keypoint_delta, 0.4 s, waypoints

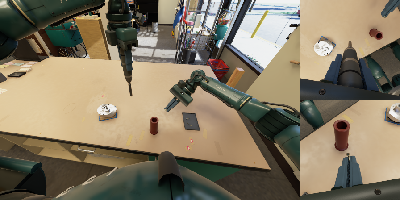R 91 409 362, -66 68 -33, -64 -27 72, 2. L -87 180 376, -1 100 0, 61 0 -80, 32. Base. Camera 507, 0 69 72, 100 0 0

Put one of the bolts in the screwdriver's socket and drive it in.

R461512505442429503450430520 L500499500481501525520501474 B500500500
